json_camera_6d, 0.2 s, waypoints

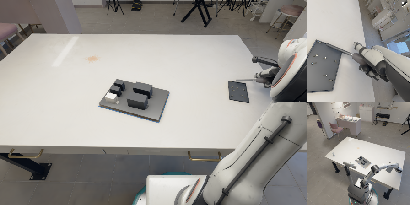R 583 -44 780, 4 81 58, 62 -48 62, 0, tips 93 135 113, 31 46 99, 8 46 82, -16 48 80, -41 58 65. Base. Head 0 50. Camera 592, 0 -64 -77
{"arm": {"position": [0.583, -0.044, 0.780], "rotation": [-0.782, -0.338, 0.524, 0.622, -0.479, 0.620], "gripper": 0.000, "thumb": [0.093, 0.135, 0.113], "index": [0.031, 0.046, 0.099], "middle": [0.008, 0.046, 0.082], "ring": [-0.016, 0.048, 0.080], "little": [-0.041, 0.058, 0.065]}, "base": [0.000, 0.000, 0.000], "head": [0.000, 0.874]}

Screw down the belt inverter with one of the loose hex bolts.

{"arm": {"position": [0.582, -0.035, 0.792], "rotation": [-0.786, -0.392, 0.477, 0.617, -0.483, 0.621], "gripper": 0.000, "thumb": [0.091, 0.136, 0.114], "index": [0.031, 0.047, 0.094], "middle": [0.008, 0.049, 0.081], "ring": [-0.016, 0.050, 0.077], "little": [-0.041, 0.058, 0.065]}, "base": [0.000, 0.000, 0.000], "head": [0.001, 0.875]}
